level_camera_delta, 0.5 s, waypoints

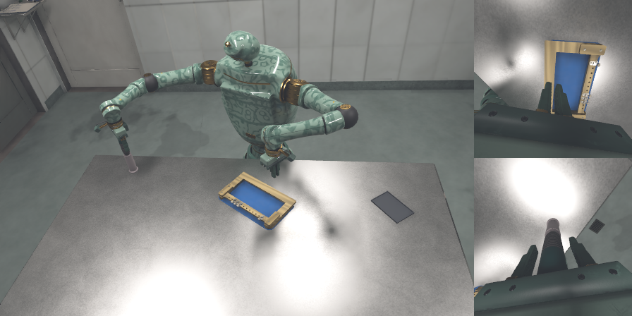R -671 1116 1410, 0 100 0, -56 0 83, 62. L 42 1122 1140, 1 100 0, -79 0 -61, 8. Base. Camera 1282, -7 66 74, 99 11 0

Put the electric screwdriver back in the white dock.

R500435502500500500500 L500500500500500500501 B500500500
